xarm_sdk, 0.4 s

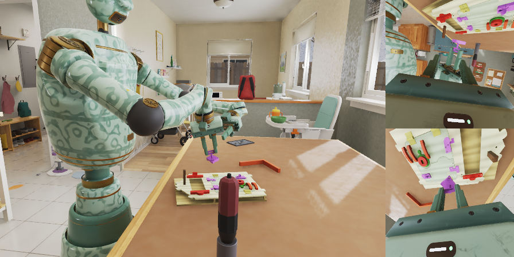R 468 -11 139, 16 20 -97, -95 -23 -21, 25. L 487 90 173, -39 -83 -41, 89 -45 6, 49. Base. Camera 537 -913 410, -15 97 -20, 99 15 0
right.set_servo_cartesian([467.7, -10.7, 139.3, -167.9, 8.6, -74.5])
right.set_gripper_position(192)
left.set_servo_cartesian([487.3, 89.8, 172.5, 172.1, 65.8, 56.1])
left.set_gripper_position(375)
base.move(0.0, 0.0, 0.0)

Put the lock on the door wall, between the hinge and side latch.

right.set_servo_cartesian([483.8, -11.9, 93.9, -179.5, -0.1, -99.6])
right.set_gripper_position(115)
left.set_servo_cartesian([466.7, 184.9, 162.5, 177.8, 59.9, 69.5])
base.move(0.0, 0.1, 0.0)
